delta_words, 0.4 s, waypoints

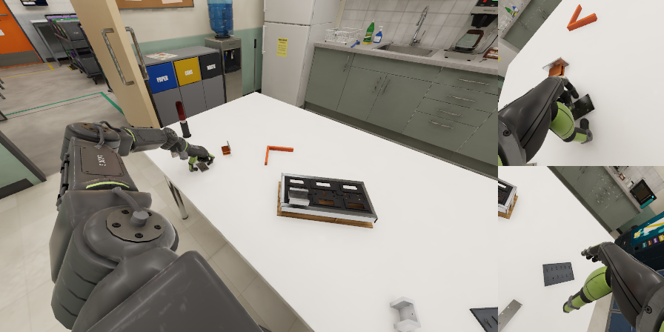R 559 320 11, 1 100 0, 57 -1 82, 96, tips 15 -12 123, 21 106 124, 4 106 125, -13 107 122, -28 104 102. L -211 585 633, 0 100 0, -80 0 -60, 29, tips 16 -17 107, 16 -77 108, 6 -44 74, -10 -40 66, -21 -39 60. Base. Head 45 42. Camera 583, 0 67 74, 100 0 0

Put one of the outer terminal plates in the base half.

R right 0t500500500m500500500r500500500l500500500 L down 2 tipaway 0 close 1t500500500i500500500m500500500r500500500l500500500 B500500500 E495501
